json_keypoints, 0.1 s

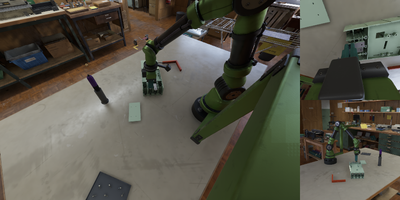R 329 146 93, 0 0 -100, 77 -63 0, 7. Camera 31 449 536, 41 -41 -81, -71 -71 0
{"arm": {"points": [329.1, 146.0, 213.2, 318.8, 154.7, 93.2, 339.4, 137.8, 93.2]}}

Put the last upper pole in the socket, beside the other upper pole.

{"arm": {"points": [329.7, 146.7, 208.2, 321.9, 153.4, 88.2, 337.6, 140.5, 88.2]}}
